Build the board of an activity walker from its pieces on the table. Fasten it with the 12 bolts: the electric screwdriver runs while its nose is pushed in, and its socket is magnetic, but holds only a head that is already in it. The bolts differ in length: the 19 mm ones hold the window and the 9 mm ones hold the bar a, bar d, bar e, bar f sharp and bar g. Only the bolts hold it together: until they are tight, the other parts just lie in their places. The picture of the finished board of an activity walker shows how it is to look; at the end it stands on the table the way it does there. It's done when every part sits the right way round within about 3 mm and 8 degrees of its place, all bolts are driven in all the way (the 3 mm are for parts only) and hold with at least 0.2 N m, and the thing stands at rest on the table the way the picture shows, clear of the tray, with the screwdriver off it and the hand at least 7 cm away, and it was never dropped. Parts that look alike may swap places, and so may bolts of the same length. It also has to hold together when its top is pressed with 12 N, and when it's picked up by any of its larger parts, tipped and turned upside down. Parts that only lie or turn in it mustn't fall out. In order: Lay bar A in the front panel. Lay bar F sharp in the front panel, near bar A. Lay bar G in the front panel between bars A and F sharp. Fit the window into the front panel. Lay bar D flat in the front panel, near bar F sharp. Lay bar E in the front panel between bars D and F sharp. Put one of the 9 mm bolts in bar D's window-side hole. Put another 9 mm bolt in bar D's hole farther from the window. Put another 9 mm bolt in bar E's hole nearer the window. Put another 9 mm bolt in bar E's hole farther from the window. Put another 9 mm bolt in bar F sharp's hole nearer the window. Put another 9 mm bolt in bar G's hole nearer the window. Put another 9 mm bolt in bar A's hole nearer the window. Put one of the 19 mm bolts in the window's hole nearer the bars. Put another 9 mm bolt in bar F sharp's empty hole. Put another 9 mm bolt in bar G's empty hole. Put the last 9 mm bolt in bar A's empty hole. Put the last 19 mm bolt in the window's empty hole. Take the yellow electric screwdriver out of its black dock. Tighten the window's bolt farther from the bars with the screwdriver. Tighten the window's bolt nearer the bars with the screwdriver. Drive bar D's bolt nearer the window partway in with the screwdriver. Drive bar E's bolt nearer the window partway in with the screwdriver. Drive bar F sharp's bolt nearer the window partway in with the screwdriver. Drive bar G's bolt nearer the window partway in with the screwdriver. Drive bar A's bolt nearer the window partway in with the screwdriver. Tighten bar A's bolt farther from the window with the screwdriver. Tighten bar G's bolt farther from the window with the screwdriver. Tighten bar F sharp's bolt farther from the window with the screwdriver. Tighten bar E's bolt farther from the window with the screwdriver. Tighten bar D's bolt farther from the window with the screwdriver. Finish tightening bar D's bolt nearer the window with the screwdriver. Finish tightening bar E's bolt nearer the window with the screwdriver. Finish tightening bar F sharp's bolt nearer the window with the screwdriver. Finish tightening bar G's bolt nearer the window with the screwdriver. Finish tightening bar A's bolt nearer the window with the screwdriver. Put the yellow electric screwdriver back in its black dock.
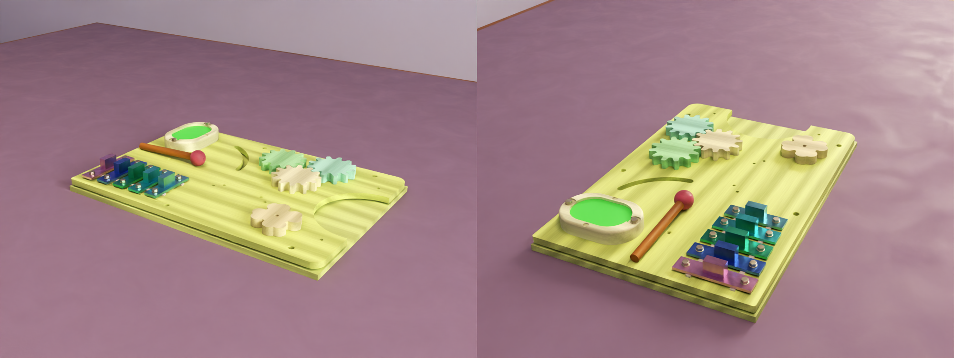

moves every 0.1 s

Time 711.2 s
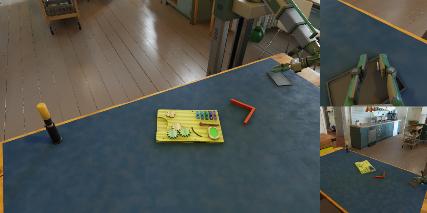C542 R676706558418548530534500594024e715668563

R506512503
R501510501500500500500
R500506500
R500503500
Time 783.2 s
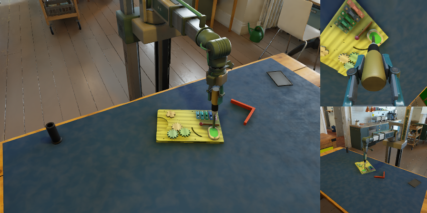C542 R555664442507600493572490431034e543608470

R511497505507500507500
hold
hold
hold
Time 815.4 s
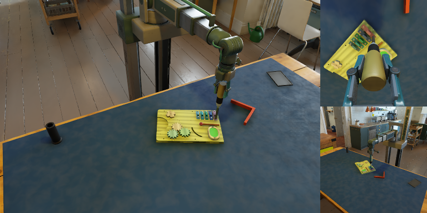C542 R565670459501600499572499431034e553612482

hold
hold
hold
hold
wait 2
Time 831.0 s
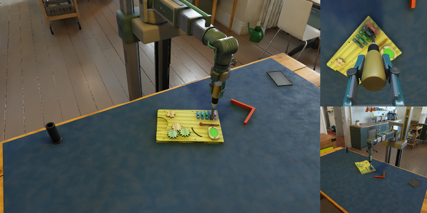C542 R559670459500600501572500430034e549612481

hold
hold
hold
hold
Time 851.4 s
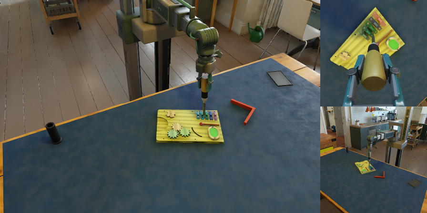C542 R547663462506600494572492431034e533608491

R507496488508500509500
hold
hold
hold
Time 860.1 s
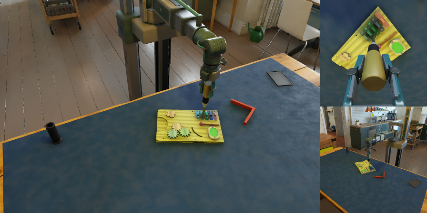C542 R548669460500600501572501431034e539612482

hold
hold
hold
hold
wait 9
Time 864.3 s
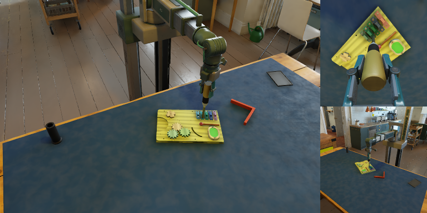C542 R549669460500600501572501431034e540612482

hold
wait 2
R501500500499500501500
R504500498501500503500
R508500494503500505500
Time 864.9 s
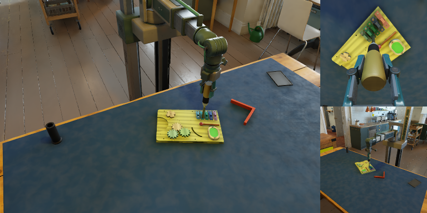C542 R549669459499600502572502431034e540612482

R512501490506500508500
R515502487508500510500
R516503485509500511500
R516504485510500511500
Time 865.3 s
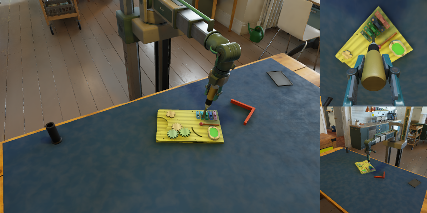C542 R554670455487598512571518432034e550613472

R515505485510500510500
R515505485510500510500
R514505486509500510500
R513505488508500509500
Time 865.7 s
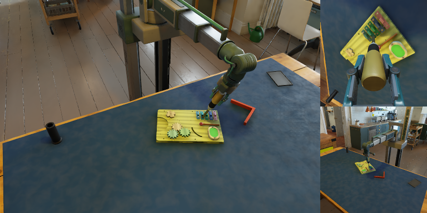C542 R559672450475594524568535435034e561617460

R508501492505500506500
R502495497
R493488504497500497500
R484482510493500493500
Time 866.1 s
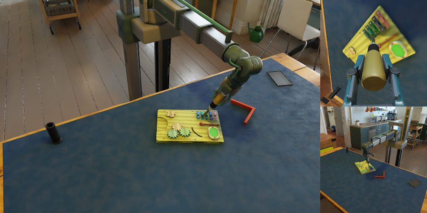C542 R560670449473593526567537436034e565617456

R476479515489500489500
R470479519487500486500
R468483521486500485500
R466489522485500484500
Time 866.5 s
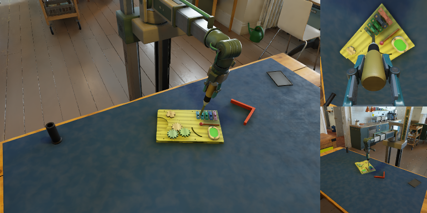C542 R550664456489599511571516432034e549609470

R471493518487500487500
R478496514490500490500
R487497508
hold
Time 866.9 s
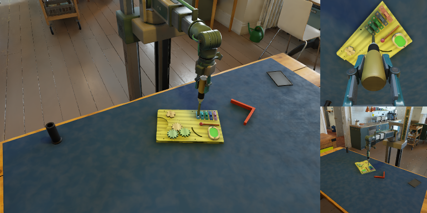C542 R542663460500600500572500431034e535607483

R498499500499500499500
hold
hold
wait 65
R501502501
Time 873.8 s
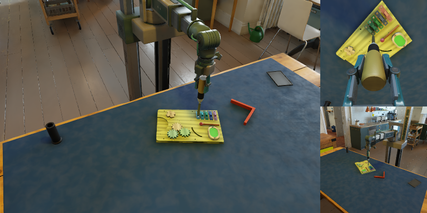C542 R542663460500600499572499431034e534607484

R501505501501500500500
R501508501
R501509501501500499500
R501508502
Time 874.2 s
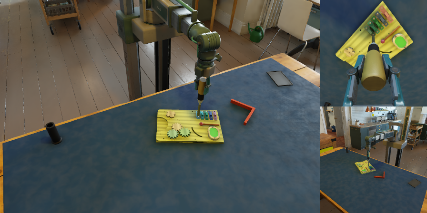C542 R543665460501600500572500431034e534609484

R501506502
R500505501501500500500
R500504500
R500504500
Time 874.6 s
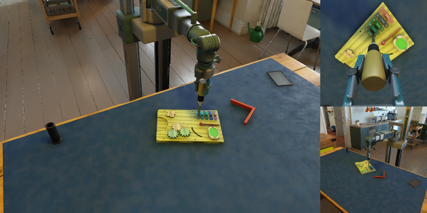C542 R543668461501600501572500431034e534611484

R500503500
R500502501500506500500
R499501500500514500500
R498500500500521500500
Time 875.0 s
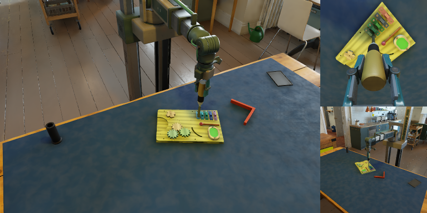C542 R543669461501600501568500427034e534612484

R498500499500524500500
R499500499500525500500
R499500500499525501500
R499500500499525501500
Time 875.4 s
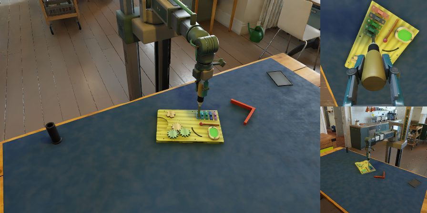C542 R542669461502600501544500410034e533612483

R499500501499525501500
R499501501499525500500
R499501500499525500500
R500501500499525500500
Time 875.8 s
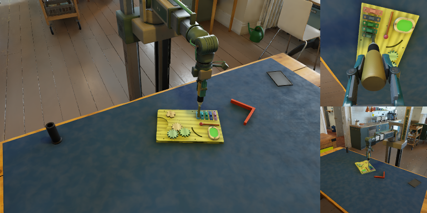C542 R542669461502600500516500401034e533612484

R500501500500525501500
R500501500500519501500
hold
R500499501
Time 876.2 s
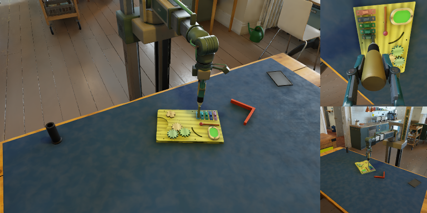C542 R542669461501600500492500400034e533612484

R500499501499501500500
hold
hold
hold
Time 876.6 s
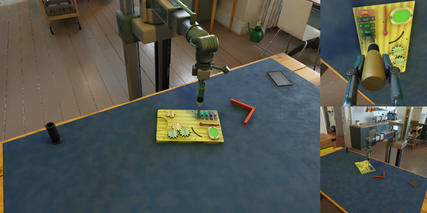C542 R542669462501600500491500400034e533612485

hold
hold
hold
hold
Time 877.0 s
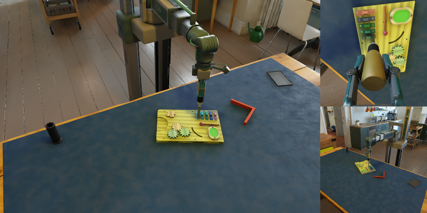C542 R542669462501600500491500400034e533612485

hold
hold
hold
hold
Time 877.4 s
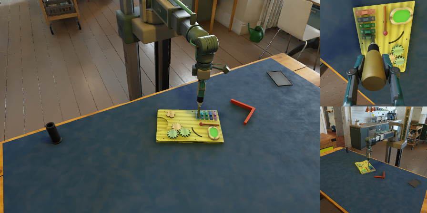C542 R542669462501600500491500400034e533612485

R500500500
R500501500
R500503500
R500504499500497500500
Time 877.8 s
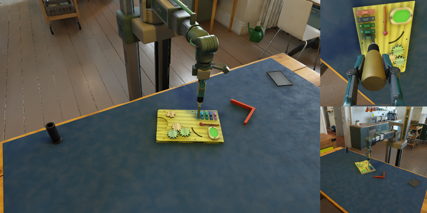C542 R542669462501600500491500400034e533612485

R500505499500490500500
R500504498500484500500
R500504499499480500500
R500503499499479500500
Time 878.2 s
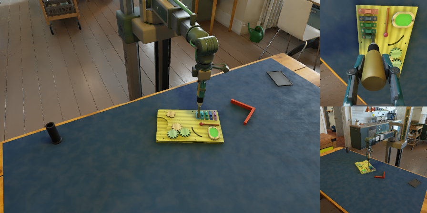C542 R542670461502600500506500400034e533613484

R500504499499478500500
R500504498500478500500
R500504499500478500500
R501503499500479500500
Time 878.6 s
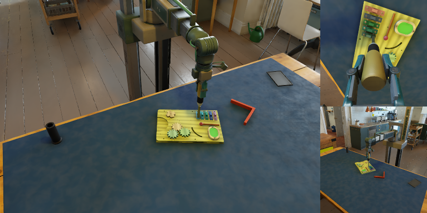C542 R542670461502600500531500405034e533613484

R501503499499478500500
R501503499499478501500
R501503498500478500500
R501503498500479500500
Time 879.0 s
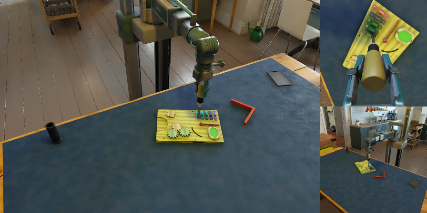C542 R542670461501600500554500416034e534613484

R501503498500478500500
R500502499499481500500
R500499500499487500500
R500497500
